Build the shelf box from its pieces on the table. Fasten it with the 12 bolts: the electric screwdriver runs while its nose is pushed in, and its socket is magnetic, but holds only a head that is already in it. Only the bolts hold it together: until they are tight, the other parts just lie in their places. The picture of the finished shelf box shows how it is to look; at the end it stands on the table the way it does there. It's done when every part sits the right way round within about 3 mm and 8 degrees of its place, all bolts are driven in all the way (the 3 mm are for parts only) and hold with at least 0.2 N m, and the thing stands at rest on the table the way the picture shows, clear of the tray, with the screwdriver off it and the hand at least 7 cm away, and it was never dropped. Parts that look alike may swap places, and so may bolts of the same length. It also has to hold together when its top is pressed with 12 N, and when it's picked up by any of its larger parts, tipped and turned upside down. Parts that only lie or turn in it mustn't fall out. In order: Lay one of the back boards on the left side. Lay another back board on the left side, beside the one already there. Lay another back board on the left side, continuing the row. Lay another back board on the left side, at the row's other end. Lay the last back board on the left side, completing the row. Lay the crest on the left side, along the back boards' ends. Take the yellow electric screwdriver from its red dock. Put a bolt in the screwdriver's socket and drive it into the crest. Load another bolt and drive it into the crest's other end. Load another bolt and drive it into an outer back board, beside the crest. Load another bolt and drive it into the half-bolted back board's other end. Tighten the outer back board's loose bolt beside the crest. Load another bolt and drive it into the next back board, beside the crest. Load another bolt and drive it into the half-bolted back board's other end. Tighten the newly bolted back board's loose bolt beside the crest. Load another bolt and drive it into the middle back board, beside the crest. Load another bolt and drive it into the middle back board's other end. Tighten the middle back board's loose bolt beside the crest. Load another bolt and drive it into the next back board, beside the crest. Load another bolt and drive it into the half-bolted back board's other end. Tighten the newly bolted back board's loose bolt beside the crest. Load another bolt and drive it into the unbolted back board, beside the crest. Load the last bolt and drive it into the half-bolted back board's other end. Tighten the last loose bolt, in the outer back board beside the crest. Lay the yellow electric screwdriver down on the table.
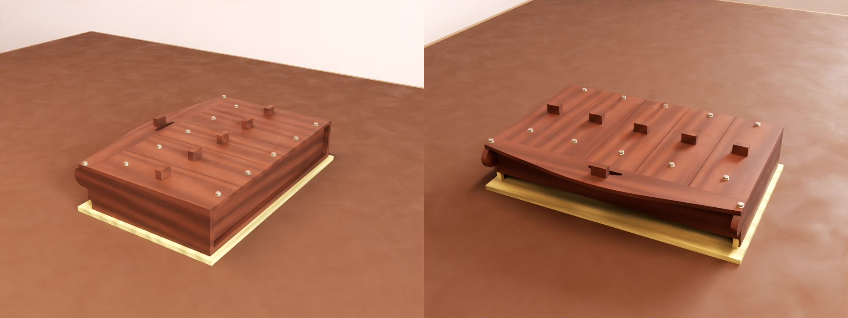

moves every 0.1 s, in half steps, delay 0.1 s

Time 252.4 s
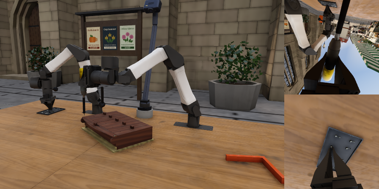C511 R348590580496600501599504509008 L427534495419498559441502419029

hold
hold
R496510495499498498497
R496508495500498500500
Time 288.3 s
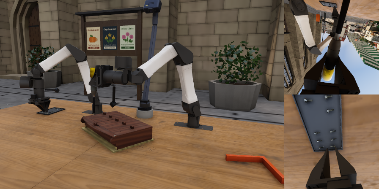C511 R349587558492600499593507463021 L439534497416497554446502416029

R499504507503498497500 L499486507495502509500
R506510504503500492500 L498466501493500514500
R516516502503500488500 L498444496493498518500
R518518501503500486500 L500440496492498521500
R518516501
L499440498
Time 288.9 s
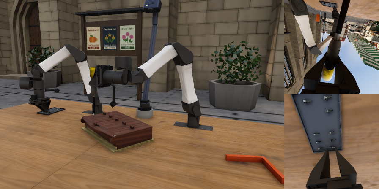C511 R350588558494600499593505463021 L439534496416497554446502416029

R509508500
hold
hold
hold
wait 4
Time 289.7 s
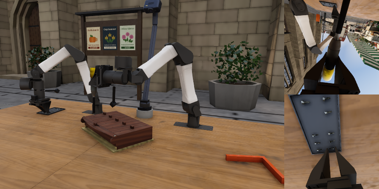C511 R351589558496600500593504463021 L439534496416497554446501416029

hold
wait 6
R502510499500500496500
R493514499499500498500
R490518498500500500500
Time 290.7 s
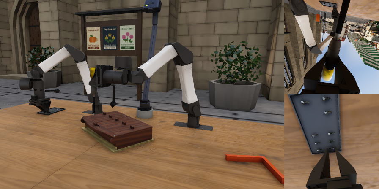C511 R351589558496600500593504463021 L439534496416497554446501416029

R490518498
R490518498500500500500
hold
R493516499
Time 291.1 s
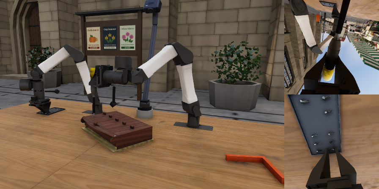C511 R350590558496600500593504463021 L439534496416497554446501416029

hold
hold
hold
hold
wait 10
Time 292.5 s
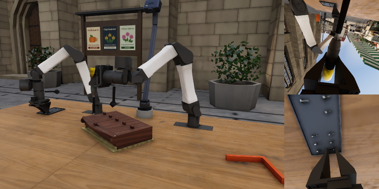C511 R350591558496600500593503463021 L439534496416497554446501416029

hold
R495512498501500497497
hold
R497512499501500497497
hold
R496512500501500497497
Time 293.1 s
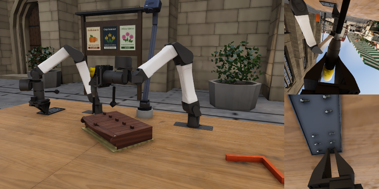C511 R350591558496600500593504463015 L439534496416497554446501416029

hold
R497512499499500498497
R496510500
R495508498
R492498497499500503500
R488484497498500510500
R490478502499498512500
R492476512499496512500
R497474528499494512500
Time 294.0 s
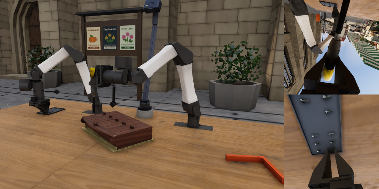C511 R350590558495600500593504463014 L439534496416497554446501416029

R504474544501492513500
R514480566
R521486578
R526492578502496505500
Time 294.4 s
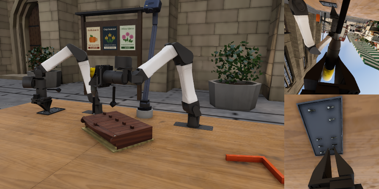C511 R351587564492600499593507464014 L439534496416497554446501416029

R524496570
R523508551503498501500
R520518535502498495500 L499442498
R513522520502498495500
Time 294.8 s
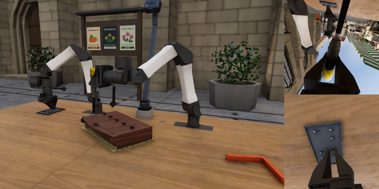C511 R356588574493600501592507463014 L439534496416497554446501416029

R509518511
R508518508500498496500
hold
hold
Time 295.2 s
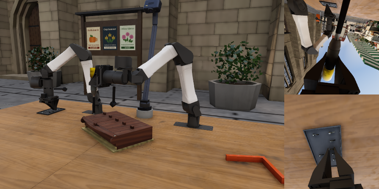C511 R357589575494600501593506463014 L439534496416497554446501416029

hold
hold
hold
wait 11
R503514503
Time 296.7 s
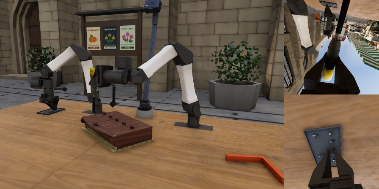C511 R357589575494600501593506463014 L439534496416497554446501416029

R506518504500498496500
R506520504501498493500
R508524503
R508522503501498493500
R506518504499498494507
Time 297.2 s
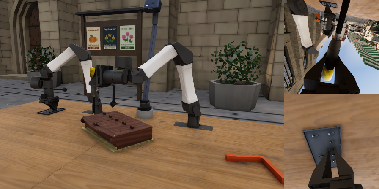C511 R357590575496600501593504463014 L439534496416497554446501416029

R505516502500498496500
hold
hold
hold
R503512503
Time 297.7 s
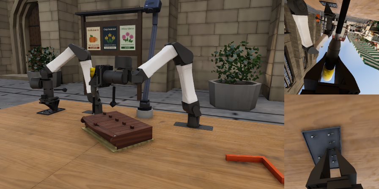C511 R357590575496600501593504463021 L439534496416497554446501416029

hold
R502502504500500500500
R497490503501502506500
R492478501499514512500
R486464504498532516503
R493464503497558514500
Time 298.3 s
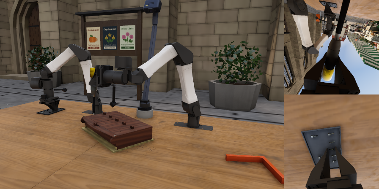C511 R357590575496600501592504462021 L439534496416497554446501416029

R500472504496584511497
R503480503494608507500
R507488501491624504497
R508494499489636500500
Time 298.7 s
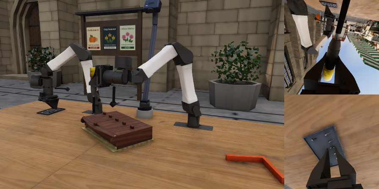C511 R357587575491600501576507435017 L439534496416497554446501416029

R504498494488640499496
R496502491488642497500
R489500490488640497500
R483500490488634499500
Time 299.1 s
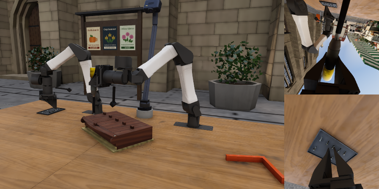C511 R357587576491600501528504404013 L439534496416497554446501416029

R479500492488624499500
R481502495490602498500
R483506496492578497503
R488508499
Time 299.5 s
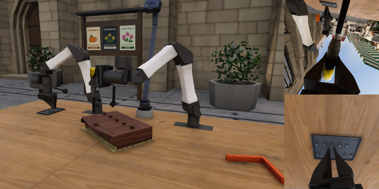C511 R355587576491600502477500403014 L439534496416497554446501416029

R493508499496530495497
hold
R496502502497508497500
hold
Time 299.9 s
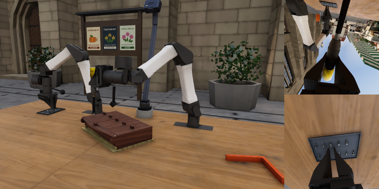C511 R354588575492600502463499407013 L439534496416497554446501416029

hold
R496500502
R496500502497504499503
hold
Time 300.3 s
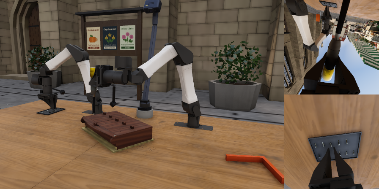C511 R354588575492600502463499407014 L439534496416497554446501416029

R496500500499504498497
hold
hold
hold
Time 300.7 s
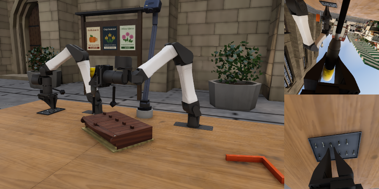C511 R354588576492600502462499407013 L439534496416497554446501416029

hold
hold
R496500500497502497503
hold
R496500500497502499497
